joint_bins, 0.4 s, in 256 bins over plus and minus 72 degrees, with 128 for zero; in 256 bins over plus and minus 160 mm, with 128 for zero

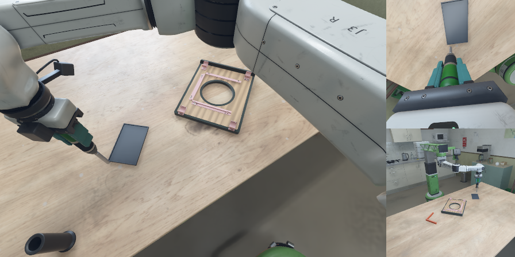R joints 9 90 -94 78 -91 87 106, 796 293 188, 1 -2 -100, -60 -80 1, 31. Torso joints 397. Base. Head -31 59. Camera 500 160 542, 44 -27 -86, -52 -85 0

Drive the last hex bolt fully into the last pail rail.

129 133 131 129 132 132 129 0 128 128 128 128 128 128
